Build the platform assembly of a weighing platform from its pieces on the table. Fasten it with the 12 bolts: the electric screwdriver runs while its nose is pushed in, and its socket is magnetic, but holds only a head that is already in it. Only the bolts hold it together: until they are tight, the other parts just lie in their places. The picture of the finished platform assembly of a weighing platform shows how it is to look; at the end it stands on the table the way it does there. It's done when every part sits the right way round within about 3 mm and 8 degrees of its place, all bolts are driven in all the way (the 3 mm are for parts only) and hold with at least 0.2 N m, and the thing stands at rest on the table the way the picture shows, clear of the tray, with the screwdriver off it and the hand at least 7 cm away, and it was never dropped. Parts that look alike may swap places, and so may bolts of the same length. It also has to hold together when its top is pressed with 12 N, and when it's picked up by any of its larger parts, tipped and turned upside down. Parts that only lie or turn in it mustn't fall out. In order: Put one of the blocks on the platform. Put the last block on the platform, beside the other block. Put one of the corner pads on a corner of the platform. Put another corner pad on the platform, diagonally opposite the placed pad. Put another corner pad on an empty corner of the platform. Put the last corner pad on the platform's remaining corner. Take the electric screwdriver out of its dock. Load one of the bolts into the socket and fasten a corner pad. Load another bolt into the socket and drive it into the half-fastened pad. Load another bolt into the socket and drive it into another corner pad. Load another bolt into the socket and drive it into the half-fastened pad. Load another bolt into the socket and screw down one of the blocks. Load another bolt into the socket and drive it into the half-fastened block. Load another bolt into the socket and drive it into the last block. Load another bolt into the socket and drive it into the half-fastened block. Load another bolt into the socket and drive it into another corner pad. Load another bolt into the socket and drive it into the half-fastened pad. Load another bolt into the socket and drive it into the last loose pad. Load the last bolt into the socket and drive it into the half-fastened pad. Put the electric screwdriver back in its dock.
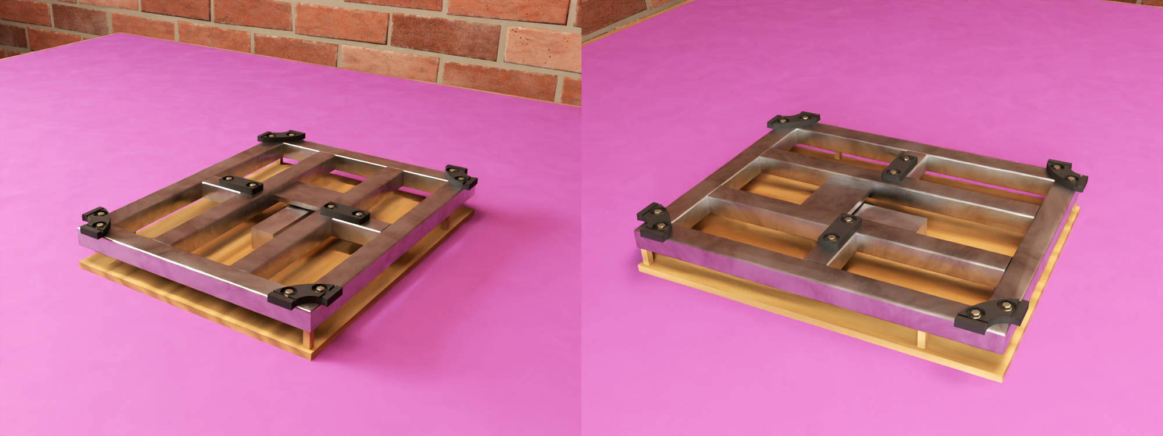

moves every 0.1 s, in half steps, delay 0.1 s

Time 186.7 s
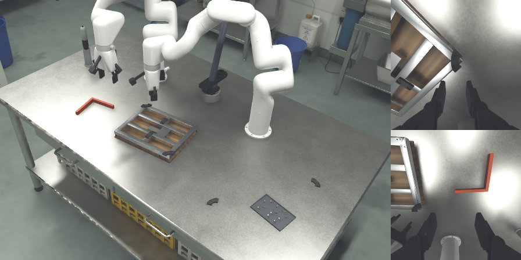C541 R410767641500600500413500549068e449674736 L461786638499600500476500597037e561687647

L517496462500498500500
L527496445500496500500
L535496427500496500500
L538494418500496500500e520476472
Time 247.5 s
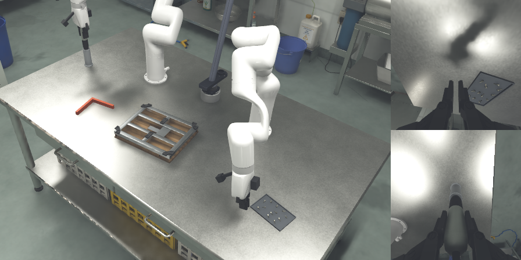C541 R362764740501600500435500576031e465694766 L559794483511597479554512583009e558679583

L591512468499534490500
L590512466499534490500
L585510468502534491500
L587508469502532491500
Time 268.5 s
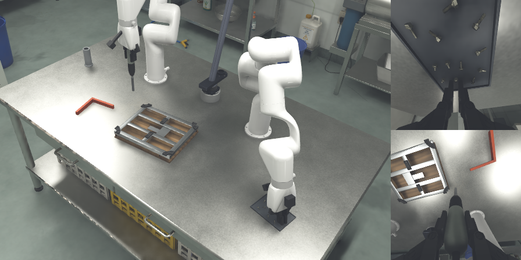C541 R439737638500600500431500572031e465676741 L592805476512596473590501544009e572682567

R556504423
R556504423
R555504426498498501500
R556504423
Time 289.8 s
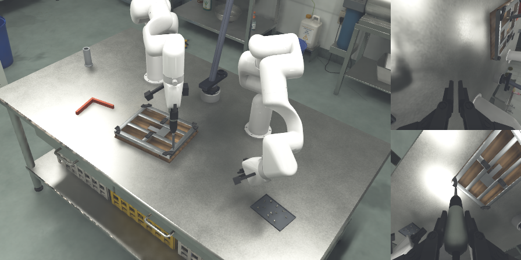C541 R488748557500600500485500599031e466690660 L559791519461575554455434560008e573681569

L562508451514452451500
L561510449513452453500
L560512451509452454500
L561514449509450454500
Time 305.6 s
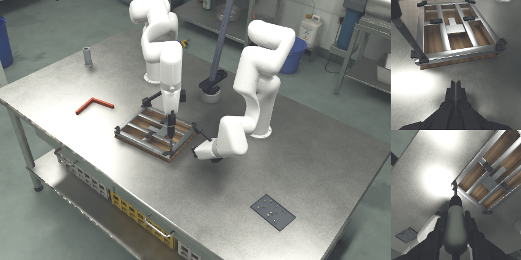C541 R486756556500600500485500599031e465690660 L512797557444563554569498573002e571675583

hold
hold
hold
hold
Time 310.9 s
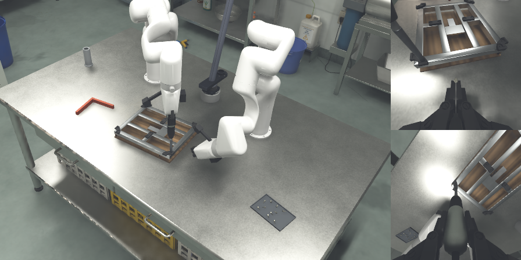C541 R486756556501600499485501599031e464690660 L512798558444562554569500572002e571675583

R501486502
R505472503500496500500
R511456503501490502500
R524456504500484500500
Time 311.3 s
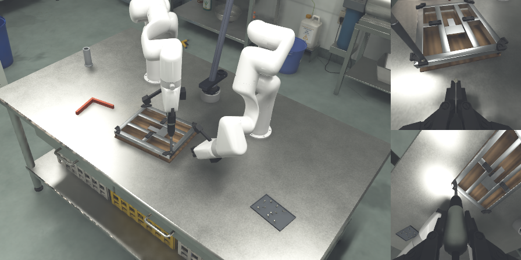C541 R486752556501600499483501598031e464690661 L512798558444562554569500572002e571675583

R534472510502476499500
R538480513500470500500
R544480511500466500500
R544486511500466500500
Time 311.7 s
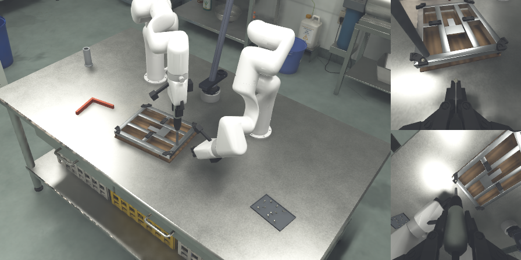C541 R493746559501600500464501593031e466690661 L512798558444562554569500572002e571675583

R542494512500468500500
R544494511500466500500
R542494510500468500500
R537502509500472500500
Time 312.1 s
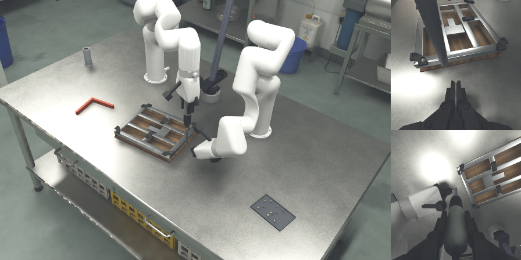C541 R503744561500600500441500581031e469690661 L512798558444562554569500572002e571675583

R533502508500474500500
R527500507500482500500
R511498503500492500500
R502500501
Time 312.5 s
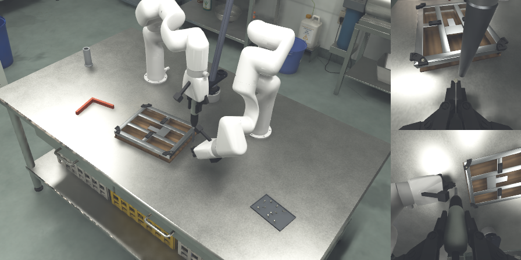C541 R509745562500600500429500571031e471691661 L512798558444562554569500572002e571675583

hold
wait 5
R500498500500498500500
hold
hold
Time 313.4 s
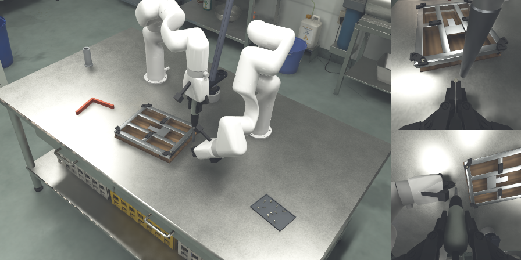C541 R509745562500600500429500570031e471691661 L512798558444562554569500572002e571675583

hold
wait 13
R499500498500492500500
R497502497500480500500
R494508493500458500500
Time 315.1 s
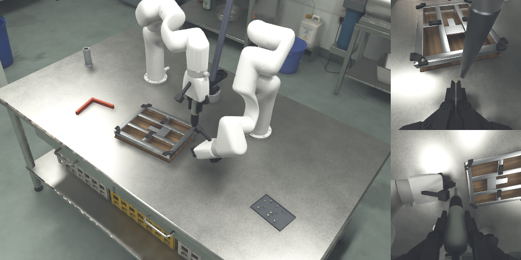C541 R509745562500600500425500566031e471691661 L512798558444562554569500572002e571675583

R491514490500438500500
R494516491500432500500
R497512495499436498500
R499506496499450498500 L500498500
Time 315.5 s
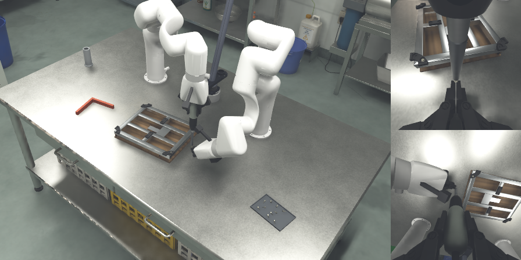C541 R508748560500600500404500528031e469692659 L512798558444563554569500572002e571675583

R499506498500466500500
R502504499500482500500
R502500499500492500500
R500500500500516500500
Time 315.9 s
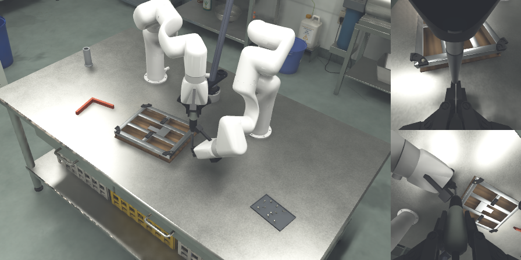C541 R508750560500600500400500506031e468692658 L512798558444563554569500572002e571675583

R502500499500542500500
R502500499500558500500
R501500502500560500500
R498498501500558500500
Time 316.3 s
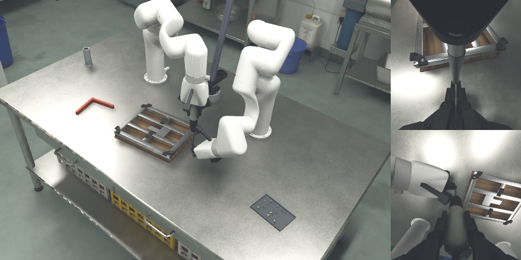C541 R508750560501600500407500537031e469692659 L512798558444563554569500572001e571675583

R498500501500558500500 L499500498498500501500
R498500501501560502500
R500498500501560502500
R502498499500558500500
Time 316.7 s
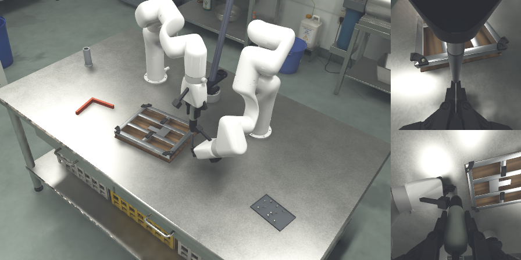C541 R508750560500600500433500574031e470692659 L512798558444563554569501572001e571675583

R500498500500558500500
R501498502500560500500
R501498502499558502500 L500498500
R500500500500558500500
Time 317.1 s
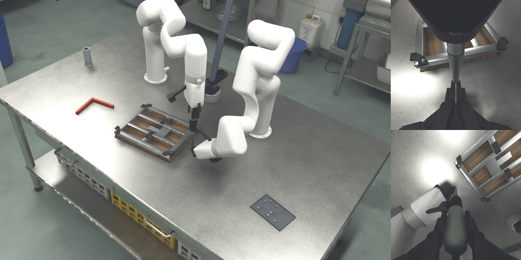C541 R508750560500600500472500596031e472692660 L512798558444563554569501572001e571675583

R498500501500560500500
R500500500500558500500
R501500502501558502500
R500500500500560500500
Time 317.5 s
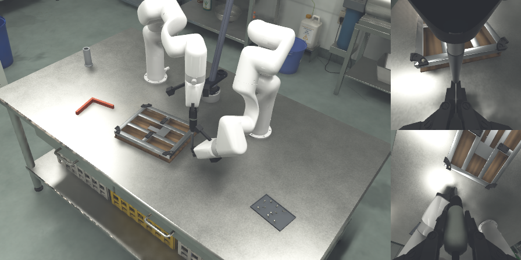C541 R508750561500600499517501599031e473691661 L512798558444563554569501572001e571675584

R498500501500556500500
R500498500500518500500
R500500500500470500500
R500500500500446500500
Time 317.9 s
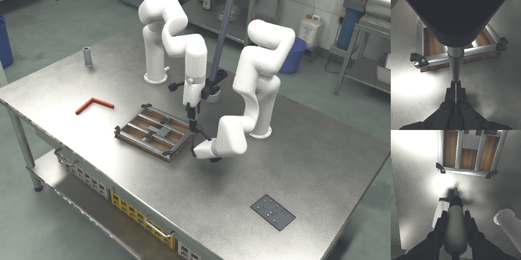C541 R508750561499600499539501592031e474691661 L512798558444563554569501572002e571675584

R498500501502440499500
R500500500502440499500
R500500500500442500500 L500500500
R500500500500466500500
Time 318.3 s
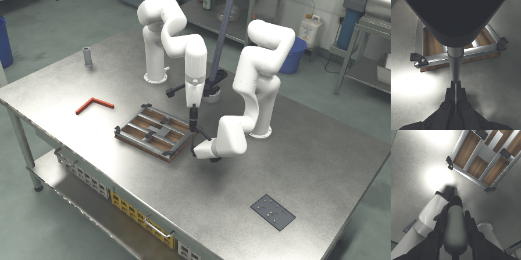C541 R508750560500600500495500600031e473691660 L512798558444563554569501572002e571675584

R502500499500496500500
R500500500500508500500
hold
hold
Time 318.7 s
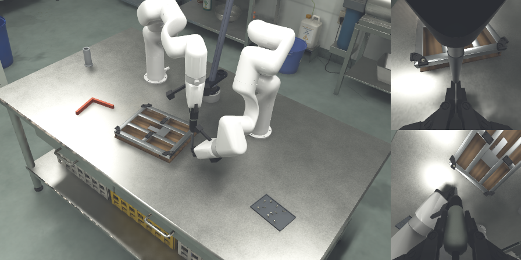C541 R508751561500600499489501599031e473691660 L512798558444563554569501572001e571675584

hold
hold
L500500500500500500514
L500500500500500500508
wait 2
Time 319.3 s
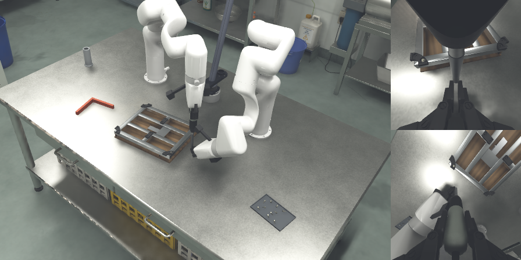C541 R508751561500600500489500599031e473691660 L512798558444563554569501572012e571675584

hold
R500492500 L507498494
R500486500 L515498486
R500476500 L529494470
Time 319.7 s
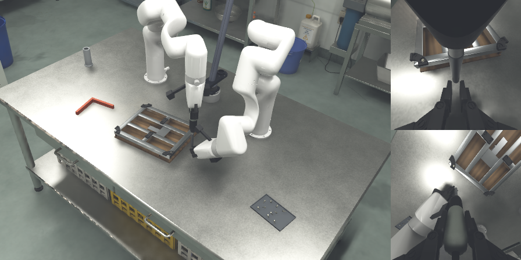C541 R508751561500600500489500599031e473691660 L512798558444563554569500572014e571675583

R500470500 L539492461
R500476500 L535494466
R500484500 L522496480
R500492500 L510498491
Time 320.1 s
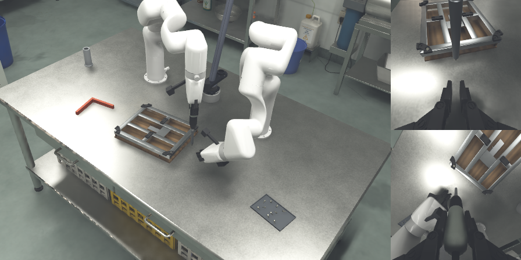C541 R508745561500600499490501599031e473692660 L519796550444563553569501572014e573675581

hold
hold
L500500500
hold
hold
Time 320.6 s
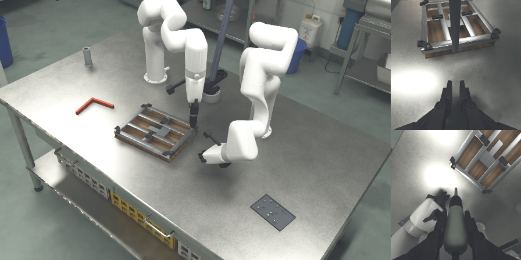C541 R508745561500600500489500599031e473692660 L521796549444563554569501572014e573675581

hold
hold
hold
hold
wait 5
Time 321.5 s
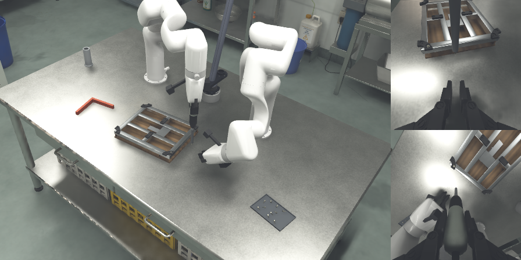C541 R508745561500600499489501599031e473692660 L521796549444563554569501572014e573675581

hold
hold
hold
hold
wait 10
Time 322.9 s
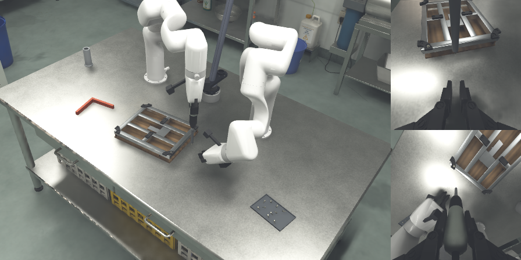C541 R508745561500600499489501599031e473692660 L521796549444563554569501572014e573675581

hold
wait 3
R493498498 L499498496503496497500
R484498496 L499498490506490492495
R465498493500498500500 L500498475510480483500
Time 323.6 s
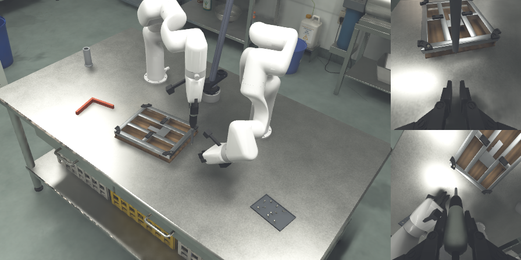C541 R508745560500600499489501599031e473692660 L520796549444563554568499573014e573675581

R448498491 L499496465516468473500
R430500485499498498500 L501494456521456468504
R426506484499496498500 L504494451521450463500
R429514483500496500500 L503494450523448463500
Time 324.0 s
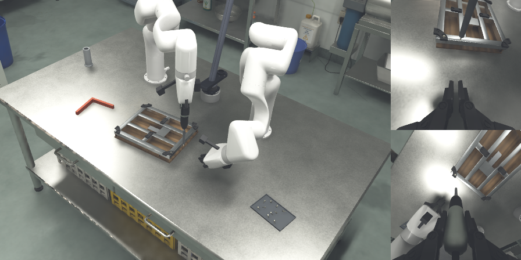C541 R497745558501600499488501599031e469691660 L520795542444567548548479585008e573675581

R439516487500496500500 L503494448524446465500
R459512492 L505496449524444467500
R476504496 L504494451524444467500
R493500498 L506494453523442469500
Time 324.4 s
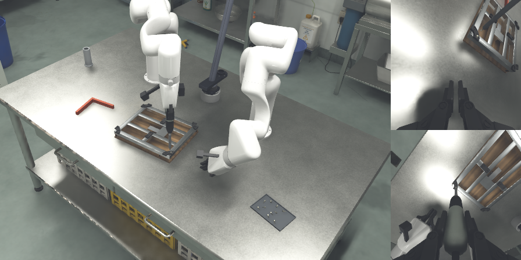C541 R484748555501600500485500599031e465691659 L521794531445574539503455589008e573675581

L509496454522440472500
R500500500 L509496454523440471500e491500504
L509496454522440474500
L512498458523438476500
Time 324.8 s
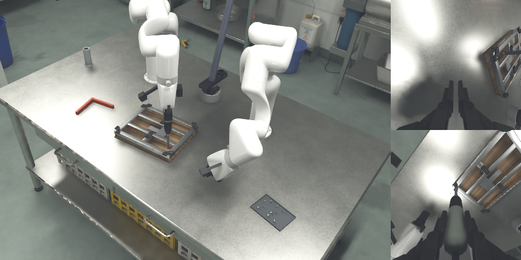C541 R483749555501600499485501599031e464691659 L522793521447580529454445570008e572675581

L515498461523436477500
L517496461522436480500
L521500461520438482500
L521500463520436482500
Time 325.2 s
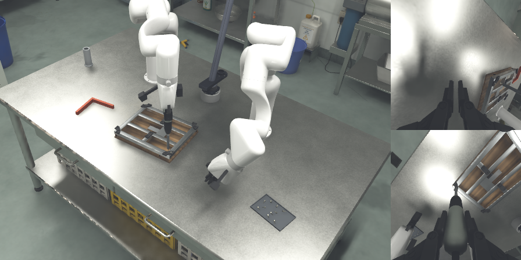C541 R483749555501600499485501599031e465691659 L525792511450585518421447530008e571675582

L523500469521434484500
L527500470519434487500
L528504472518434489500
L530502474518434489500
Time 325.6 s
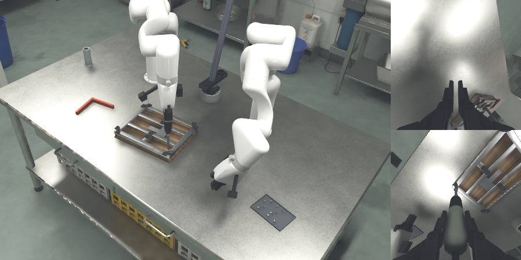C541 R483749555501600499485501599031e465691659 L531792504454588508412456480008e571675582

L533502477516434492500
L537502476515432494500
L539506482517432495500
L539504482516432498500
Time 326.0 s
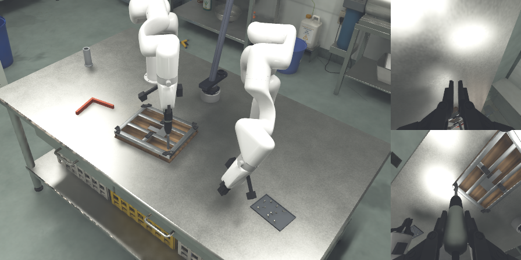C541 R483749555501600499485501599031e465691659 L538793498458591498433467434008e572675583

L541504483515432500500
L544506486513432501500
L546506486513432503500
L543508491512432505500
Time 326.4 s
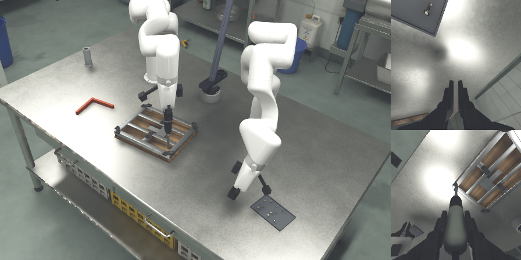C541 R483749555501600499485501599031e465691659 L548794494462592487476477406008e573674584

L547508492512430505500
L548508494510432508500
L547504490509432510500
L552506493509432512500
